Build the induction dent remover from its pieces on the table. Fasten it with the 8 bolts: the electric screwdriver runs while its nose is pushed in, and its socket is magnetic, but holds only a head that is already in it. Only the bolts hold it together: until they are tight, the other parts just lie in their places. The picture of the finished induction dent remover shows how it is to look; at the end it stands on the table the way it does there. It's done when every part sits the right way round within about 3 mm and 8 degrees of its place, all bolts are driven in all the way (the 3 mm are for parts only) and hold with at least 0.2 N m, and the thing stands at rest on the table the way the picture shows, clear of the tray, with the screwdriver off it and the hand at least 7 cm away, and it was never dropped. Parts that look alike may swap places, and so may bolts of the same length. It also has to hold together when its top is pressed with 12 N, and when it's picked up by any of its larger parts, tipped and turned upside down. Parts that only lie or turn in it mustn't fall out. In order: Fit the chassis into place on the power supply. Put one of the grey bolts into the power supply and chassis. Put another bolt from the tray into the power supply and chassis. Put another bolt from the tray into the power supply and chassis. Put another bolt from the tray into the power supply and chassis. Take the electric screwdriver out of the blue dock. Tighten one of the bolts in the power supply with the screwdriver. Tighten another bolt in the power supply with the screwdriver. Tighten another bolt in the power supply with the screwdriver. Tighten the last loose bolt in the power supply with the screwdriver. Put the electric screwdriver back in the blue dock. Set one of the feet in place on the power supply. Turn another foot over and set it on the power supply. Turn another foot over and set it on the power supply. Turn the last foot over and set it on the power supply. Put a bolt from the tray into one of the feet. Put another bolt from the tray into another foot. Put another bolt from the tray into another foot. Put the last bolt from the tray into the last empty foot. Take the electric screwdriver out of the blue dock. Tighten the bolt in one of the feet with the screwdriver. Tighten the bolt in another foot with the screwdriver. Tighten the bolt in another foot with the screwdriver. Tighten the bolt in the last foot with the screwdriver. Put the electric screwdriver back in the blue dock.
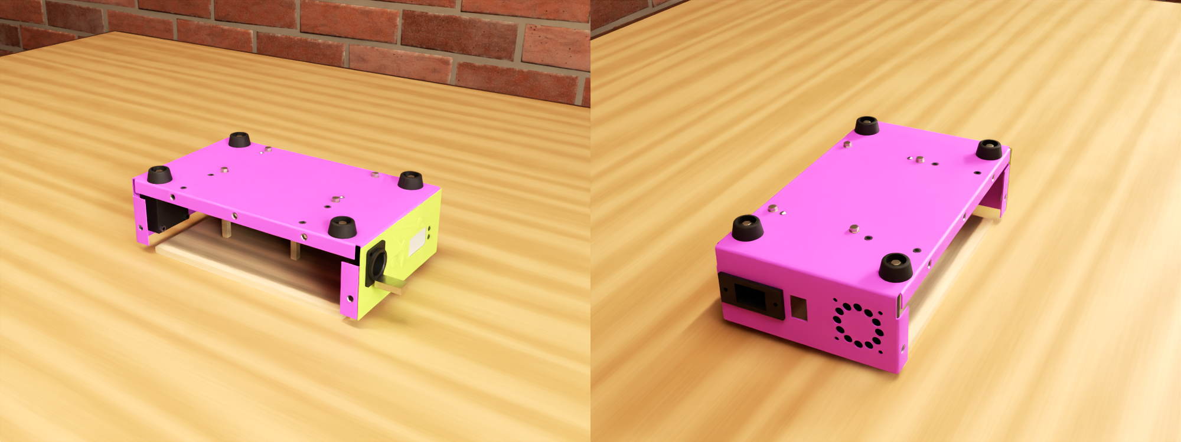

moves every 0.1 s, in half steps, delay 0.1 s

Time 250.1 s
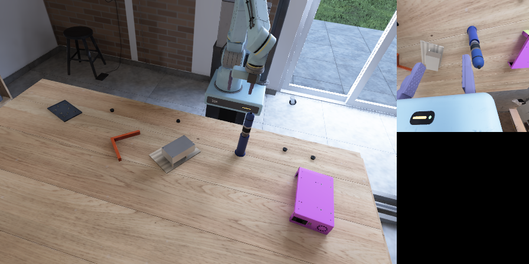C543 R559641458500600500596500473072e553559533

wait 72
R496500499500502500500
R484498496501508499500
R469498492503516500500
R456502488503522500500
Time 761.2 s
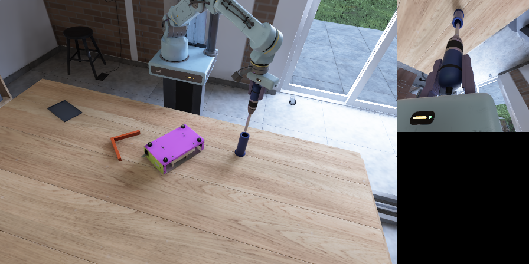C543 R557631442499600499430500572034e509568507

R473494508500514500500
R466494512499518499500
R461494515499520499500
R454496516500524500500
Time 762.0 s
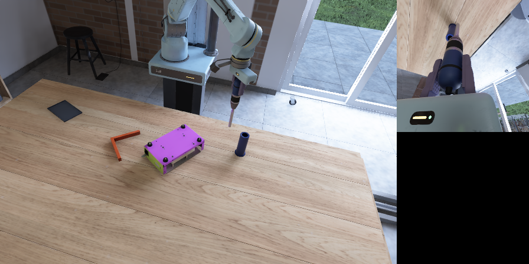C543 R540630448499600499455500589034e498556514

R420502525500540500500
R418502527500542500500
R417506528500542500500
R421506527500540500500
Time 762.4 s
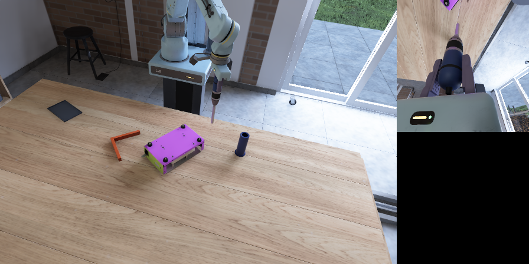C543 R523631453500600499483500599034e489548521

R430508524500536500500
R435510521500532500500
R444510518500528500500
R452512515501524501500
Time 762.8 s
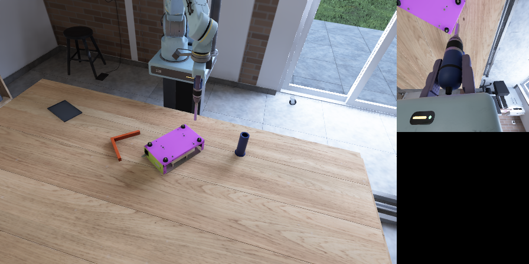C543 R507633458500600499511501599034e483543526

R463512512500518500500
R476512507500512500500
R483512506500508500500
R492510503
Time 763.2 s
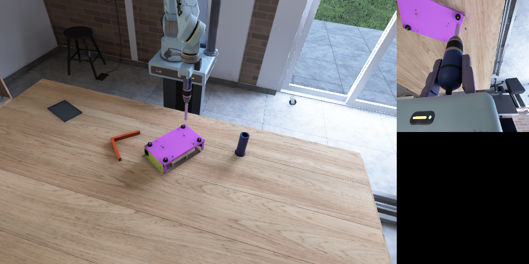C543 R499636461500600500525500597034e480542528

hold
R500498500499500501500
hold
hold
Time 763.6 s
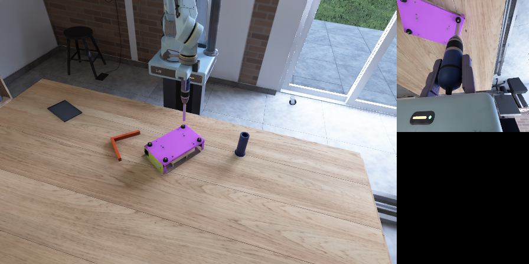C543 R498638461499600500527500596034e480542528

hold
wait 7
R499502501
R499506501
R499508501
